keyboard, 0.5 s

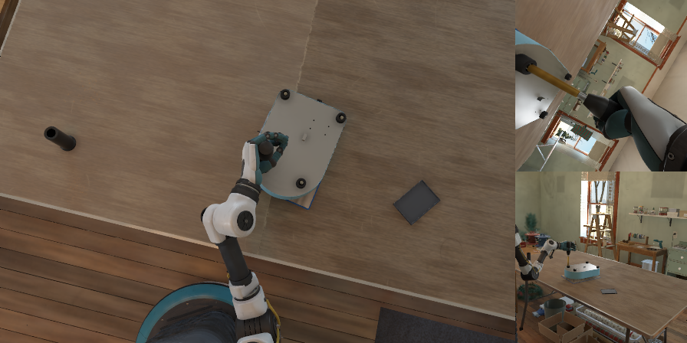R 60 1012 266, 84 20 51, -52 2 86, 0, tips 15 43 122, 21 49 125, 4 45 123, -13 47 121, -28 53 109. Base. Camera 1259, 0 98 19, 100 0 0

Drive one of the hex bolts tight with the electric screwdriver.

> f3 w1 little 1 -1 0
